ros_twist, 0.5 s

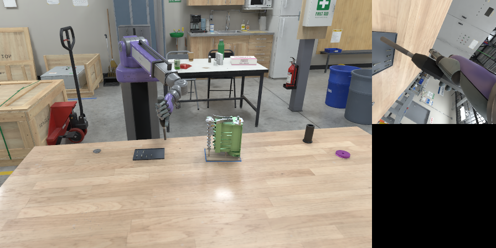R 706 112 192, 24 -92 -31, 96 27 -6, 0, tips 65 96 79, 22 49 91, 5 39 87, -11 36 82, -28 45 78. Base. Camera 1833 150 659, -90 9 -42, 11 99 -1

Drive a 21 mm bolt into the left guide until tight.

twist: {linear: {x: 0.021, y: -0.057, z: -0.014}, angular: {x: -0.01, y: 0.02, z: -0.11}}
gripper: {position: 0.000}
thumb: {thumb_x: 0.000, thumb_y: 0.000, thumb_z: 0.000}
index: {index_x: 0.000, index_y: -0.002, index_z: -0.001}
middle: {middle_x: 0.000, middle_y: -0.002, middle_z: -0.001}
ring: {ring_x: 0.000, ring_y: -0.002, ring_z: -0.001}
little: {little_x: 0.000, little_y: -0.002, little_z: -0.004}
cmd_vel: {linear: {x: 0.000, y: 0.000}, angular: {z: 0.000}}
